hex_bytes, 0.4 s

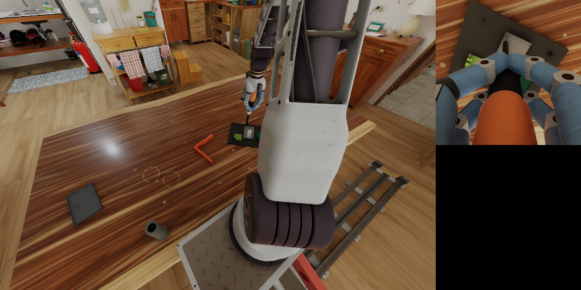R 165 432 618, 1 100 -1, 96 -1 28, 0, tips 20 -6 145, 18 5 146, -18 4 145, -18 -9 146. Base. Head -34 50. Camera 1355, 0 77 64, 100 0 0

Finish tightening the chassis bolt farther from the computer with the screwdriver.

8348107FF800800800FF6800800800800800800800800800800800800800800800800800
